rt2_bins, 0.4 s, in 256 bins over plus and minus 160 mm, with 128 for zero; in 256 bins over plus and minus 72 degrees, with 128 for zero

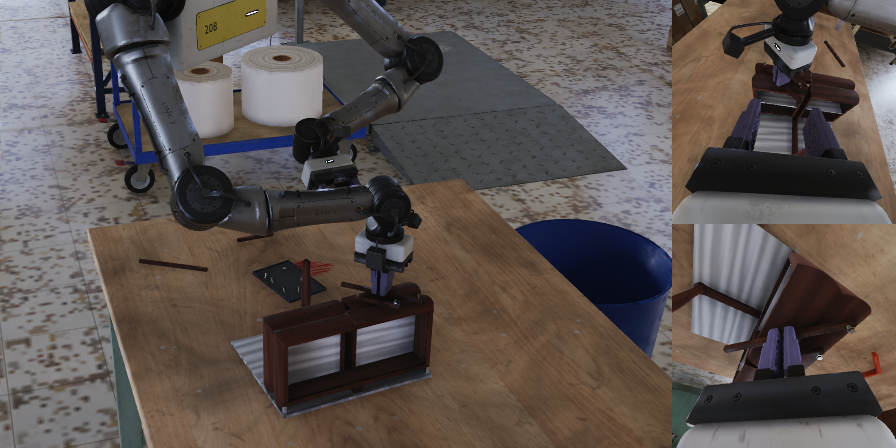R 484 -67 179, 0 0 -100, 99 17 0, 5. L 342 18 274, 80 -47 -36, -51 -86 0, 54. Base. Camera 1321 -1506 1174, -49 74 -46, 83 56 2

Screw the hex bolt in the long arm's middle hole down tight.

0 128 127 128 129 129 98 201 128 128 128 128 128 128 108 128 128 128
